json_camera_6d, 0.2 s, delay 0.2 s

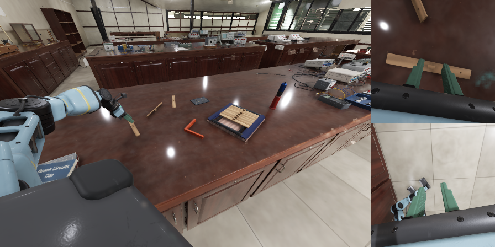R 455 432 65, 0 79 62, 53 53 -66, 31. L -352 -26 791, 38 53 76, 56 52 -65, 35. Base. Head 38 39. Camera 534, 0 -78 -62
{"right": {"position": [0.455, 0.432, 0.065], "rotation": [0.848, -0.326, 0.419, 0.531, 0.526, -0.665], "gripper": 0.031}, "left": {"position": [-0.352, -0.026, 0.791], "rotation": [0.732, -0.674, 0.099, 0.562, 0.516, -0.646], "gripper": 0.035}, "base": [0.000, 0.000, 0.000], "head": [0.663, 0.673]}

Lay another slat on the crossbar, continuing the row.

{"right": {"position": [0.455, 0.432, 0.065], "rotation": [0.847, -0.326, 0.419, 0.531, 0.526, -0.665], "gripper": 0.031}, "left": {"position": [-0.352, -0.017, 0.799], "rotation": [0.730, -0.676, 0.101, 0.566, 0.516, -0.644], "gripper": 0.036}, "base": [0.000, 0.000, 0.000], "head": [0.661, 0.673]}
